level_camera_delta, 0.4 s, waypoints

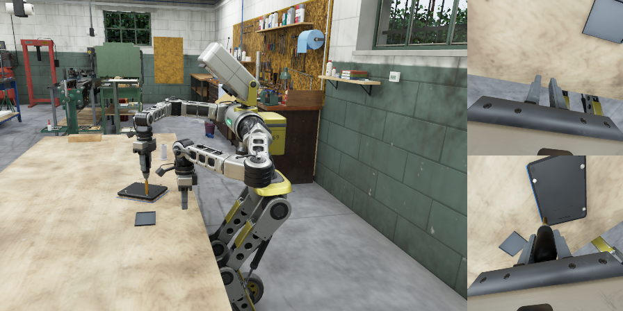R -367 477 1452, 0 100 0, 31 0 95, 33. L -164 523 1172, -1 100 0, -20 0 98, 17. Base. Camera 1395, 1 28 96, 100 -2 0

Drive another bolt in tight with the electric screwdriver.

R500510500500500500490 L500500500 B500500500
